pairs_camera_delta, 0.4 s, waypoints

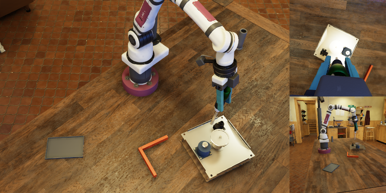R 263 24 1019, 17 72 67, -68 58 -45, 34. Camera 1880, 2 -61 -79

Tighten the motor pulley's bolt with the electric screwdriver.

position x=-23 y=+58 z=-9 rotation rx=-1.0 ry=+4.1 rz=+4.9 grip=-34
